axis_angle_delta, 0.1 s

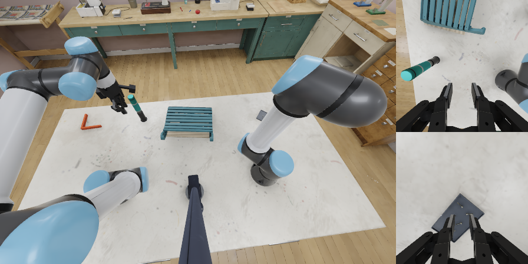R 427 -644 96, 1 -2 -100, -100 0 -1, 28. L 379 301 330, 0 0 -100, -100 -10 0, 36. Camera -94 -7 847, 49 -6 -87, -11 -99 0

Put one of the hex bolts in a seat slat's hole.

right position: -0.2 0.2 -0.6; rotation: -0.05 -0.02 1.00 19.7; gripper: 2.4
left position: 0.0 0.0 0.0
